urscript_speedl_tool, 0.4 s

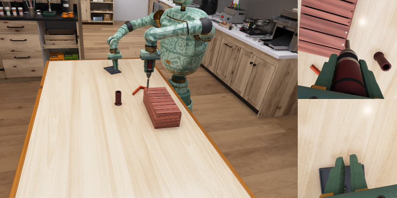R -217 753 1750, 15 96 -25, -72 -7 -69, 10. L 40 542 1261, 0 100 0, -96 0 -27, 33. Base. Camera 1575, 4 51 86, 100 -7 0

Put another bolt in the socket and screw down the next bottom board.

speedl(in_tool([-0.171, -0.046, 0.004, 0.14, -0.58, -0.10]), a=5) # right
rq_move(224) # right
speedl(in_tool([0.087, -0.013, 0.041, 0.00, 0.00, -0.21]), a=5) # left
rq_move(255) # left
set_base([0.000, 0.000, 0.000])
